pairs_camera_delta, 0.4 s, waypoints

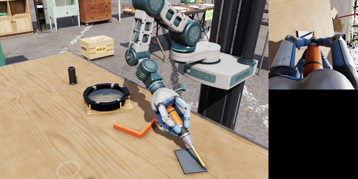R 162 136 857, 44 81 -39, -61 -6 -79, 27, tips 0 -23 156, 25 0 156, 0 23 157, -22 0 157. Base. Camera 1354, 0 -89 -45

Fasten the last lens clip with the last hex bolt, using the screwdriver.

position x=-4 y=-17 z=-6 rotation rx=+2.0 ry=-0.4 rz=+0.9 grip=-15 thumb thumb_x=-1 thumb_y=+27 thumb_z=-16 index index_x=-39 index_y=-5 index_z=-26 middle middle_x=-3 middle_y=-41 middle_z=-30 ring ring_x=+43 ring_y=-5 ring_z=-32
